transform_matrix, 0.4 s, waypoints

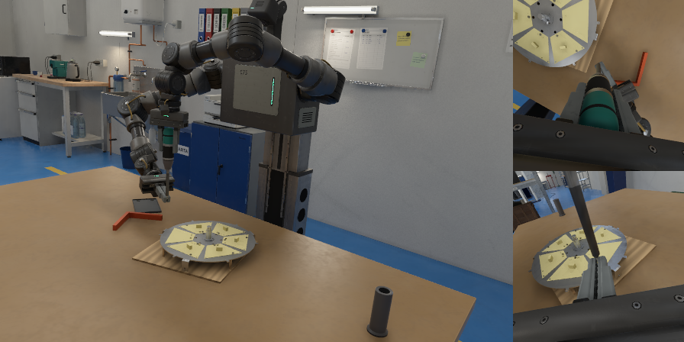R 498 -64 878, 34 91 -25, 94 -34 0, 2. L 501 -52 1052, 1 0 -100, 44 -90 1, 36. Base. Camera 1362 953 1353, -77 -58 -26, -61 79 7
right matrix: 0.081 0.939 0.335 0.498 0.231 -0.345 0.910 -0.064 0.970 0.004 -0.245 0.878; gripper: 0.002
left matrix: 0.896 0.444 0.010 0.501 0.444 -0.896 -0.004 -0.052 0.007 0.008 -1.000 1.052; gripper: 0.036
base: 0.000 0.000 0.000

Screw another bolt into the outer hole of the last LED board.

right matrix: 0.079 0.939 0.336 0.498 0.230 -0.345 0.910 -0.063 0.970 0.005 -0.244 0.881; gripper: 0.000
left matrix: 0.999 0.046 0.008 0.499 0.046 -0.999 -0.007 -0.051 0.008 0.008 -1.000 1.053; gripper: 0.000
